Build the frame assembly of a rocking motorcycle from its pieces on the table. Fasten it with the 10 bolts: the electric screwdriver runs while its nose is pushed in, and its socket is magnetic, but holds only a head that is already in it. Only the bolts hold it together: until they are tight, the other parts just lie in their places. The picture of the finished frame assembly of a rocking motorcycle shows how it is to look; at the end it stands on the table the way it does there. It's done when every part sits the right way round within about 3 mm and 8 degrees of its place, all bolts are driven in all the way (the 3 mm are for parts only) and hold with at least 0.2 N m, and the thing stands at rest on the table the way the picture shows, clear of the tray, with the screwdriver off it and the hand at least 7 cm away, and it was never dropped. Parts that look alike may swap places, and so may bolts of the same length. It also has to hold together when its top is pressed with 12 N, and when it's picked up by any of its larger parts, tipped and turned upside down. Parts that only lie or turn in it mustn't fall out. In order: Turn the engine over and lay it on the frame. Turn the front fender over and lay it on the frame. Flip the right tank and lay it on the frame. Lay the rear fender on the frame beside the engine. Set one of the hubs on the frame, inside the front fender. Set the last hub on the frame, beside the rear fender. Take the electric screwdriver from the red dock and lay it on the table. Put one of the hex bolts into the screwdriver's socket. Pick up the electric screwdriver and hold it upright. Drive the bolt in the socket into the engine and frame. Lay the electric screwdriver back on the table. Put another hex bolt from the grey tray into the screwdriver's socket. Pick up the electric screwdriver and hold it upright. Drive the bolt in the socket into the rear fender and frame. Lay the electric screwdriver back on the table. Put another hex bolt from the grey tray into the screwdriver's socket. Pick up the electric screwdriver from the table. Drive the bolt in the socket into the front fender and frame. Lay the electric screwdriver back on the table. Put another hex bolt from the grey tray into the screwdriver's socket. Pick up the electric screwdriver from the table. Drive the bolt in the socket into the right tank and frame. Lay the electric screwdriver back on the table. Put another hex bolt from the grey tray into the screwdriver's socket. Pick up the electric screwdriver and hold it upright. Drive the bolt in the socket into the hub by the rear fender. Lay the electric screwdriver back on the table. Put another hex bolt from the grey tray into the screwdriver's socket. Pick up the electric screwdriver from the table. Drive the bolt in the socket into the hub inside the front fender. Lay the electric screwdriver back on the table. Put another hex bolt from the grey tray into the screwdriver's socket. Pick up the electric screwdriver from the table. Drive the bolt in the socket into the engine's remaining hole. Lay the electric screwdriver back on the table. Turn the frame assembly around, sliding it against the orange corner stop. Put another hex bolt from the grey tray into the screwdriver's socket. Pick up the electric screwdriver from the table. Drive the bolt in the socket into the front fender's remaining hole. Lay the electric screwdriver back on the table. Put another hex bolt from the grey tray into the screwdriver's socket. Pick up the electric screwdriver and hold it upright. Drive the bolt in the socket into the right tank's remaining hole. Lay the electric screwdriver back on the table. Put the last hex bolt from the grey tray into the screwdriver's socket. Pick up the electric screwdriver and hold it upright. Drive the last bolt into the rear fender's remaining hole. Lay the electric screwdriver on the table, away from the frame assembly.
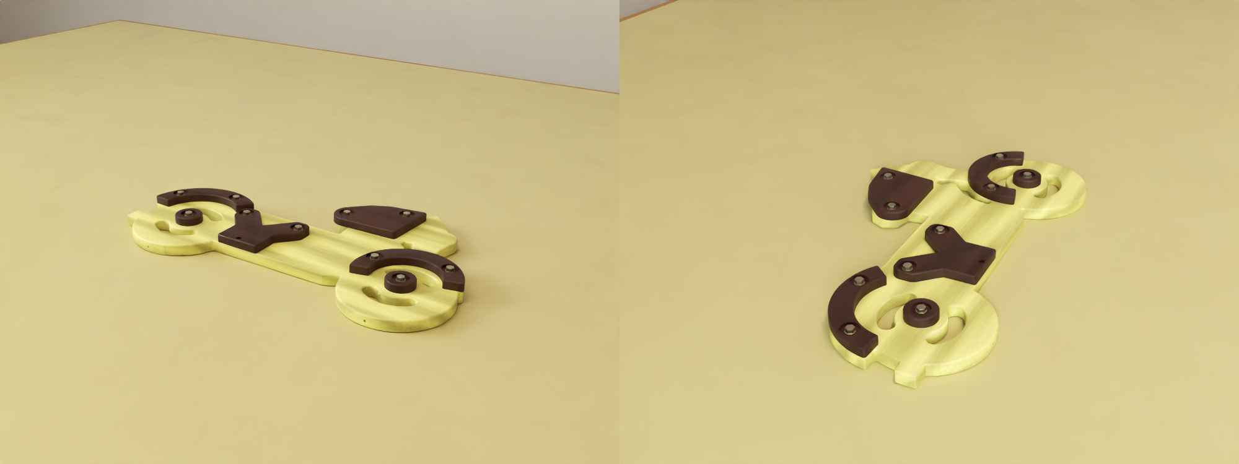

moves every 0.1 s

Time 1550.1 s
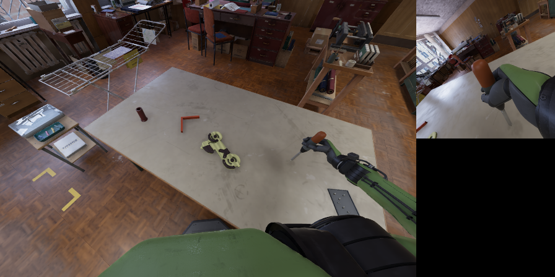C554 R621637346426540553561508579002t515545622i523563624m507561624r490544558e623581241 E495554

hold
hold
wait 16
Rt499520491
hold
hold
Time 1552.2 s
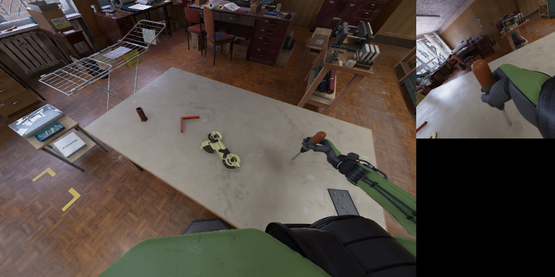C554 R621637346426540553561508579002t515545622i523562624m507561624r490544558e623581241 E495554

Rt499521490m499492497
hold
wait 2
R499498500
R496492502499497499500
R492484504499494498500
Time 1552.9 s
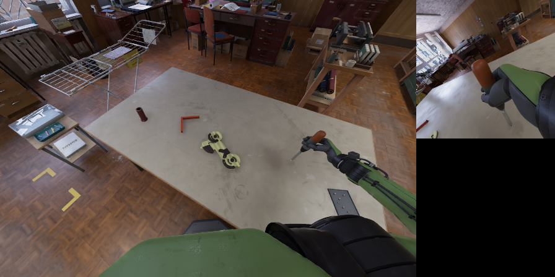C554 R620635346425541551559508580002t515545622i523563624m506561624r490544558e624580241 E495554

R480481507501492496500
R468485508504491494500
R458490508506492493500
R453495508508495493500
R450499507509498493500
